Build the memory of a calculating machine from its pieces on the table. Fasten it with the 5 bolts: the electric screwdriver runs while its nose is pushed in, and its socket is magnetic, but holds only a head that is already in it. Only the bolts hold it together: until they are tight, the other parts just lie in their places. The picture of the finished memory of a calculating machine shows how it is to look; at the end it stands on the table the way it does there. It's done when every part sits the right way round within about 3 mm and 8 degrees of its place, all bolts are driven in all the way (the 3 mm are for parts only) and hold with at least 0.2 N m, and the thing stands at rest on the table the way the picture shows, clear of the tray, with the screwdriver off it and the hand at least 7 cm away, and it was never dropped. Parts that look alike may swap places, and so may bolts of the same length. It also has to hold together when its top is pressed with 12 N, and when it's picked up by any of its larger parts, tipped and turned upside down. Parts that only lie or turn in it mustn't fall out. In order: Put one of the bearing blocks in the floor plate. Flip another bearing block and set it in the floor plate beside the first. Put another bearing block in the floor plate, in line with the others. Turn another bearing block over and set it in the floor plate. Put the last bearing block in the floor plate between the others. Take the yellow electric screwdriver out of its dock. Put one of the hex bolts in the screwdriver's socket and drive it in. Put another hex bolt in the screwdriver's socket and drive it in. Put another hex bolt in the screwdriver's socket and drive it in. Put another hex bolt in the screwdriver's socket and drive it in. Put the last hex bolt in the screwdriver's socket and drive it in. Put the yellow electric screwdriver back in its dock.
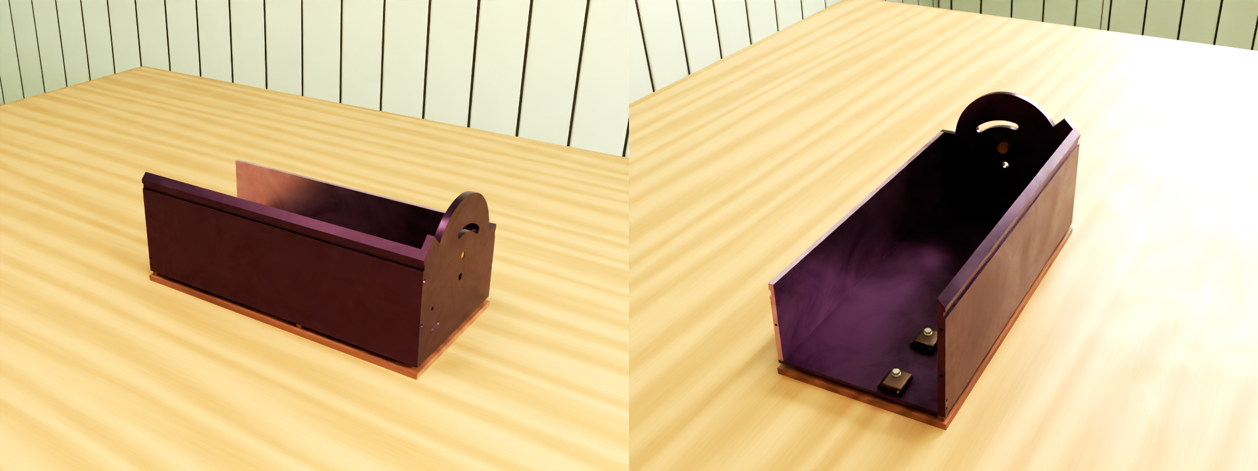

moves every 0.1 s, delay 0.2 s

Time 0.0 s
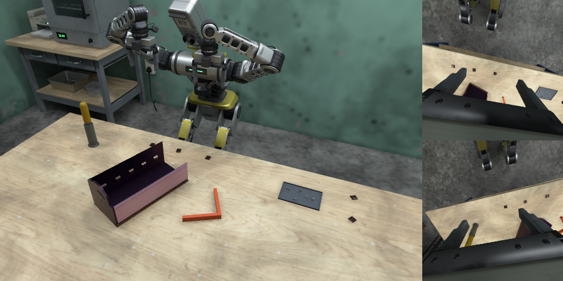C535 R428625566500600500592500462110e390603617 L498634544500600500592500462110e561612551

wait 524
R500499500 L500499500
R500494500e500494500 L500494500e500494500
R500486500e500485500 L500486500e500485500
R500478500e500477500 L500478500e500477500
R500473500e499473500 L500473500e500473500
R500470500e499470500 L500470500e500470499
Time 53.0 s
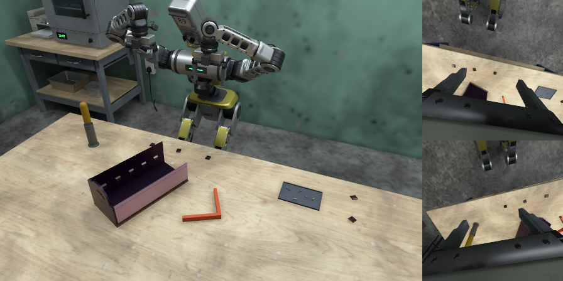C535 R428619566500600500592500462110e390598617 L498628544500600500592500462110e561606552

R500470500e498468499 L500470500e501468499
R500471500e497468499 L500471500e502469498
R500475500e495472498 L500475500e502473496
R500482500e494478497 L500482500e502479495
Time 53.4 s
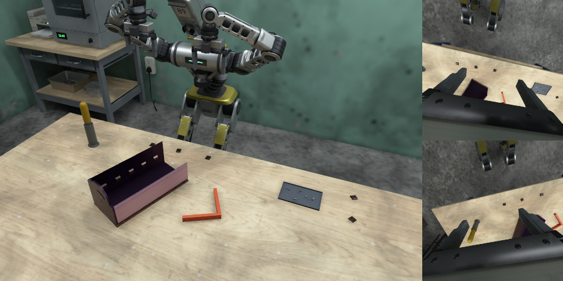C535 R428608566500600500592500462110e391586618 L498617544500600500592500462110e561594553

R500491499e494486497 L500491500e502487495
hold
L500500500
hold
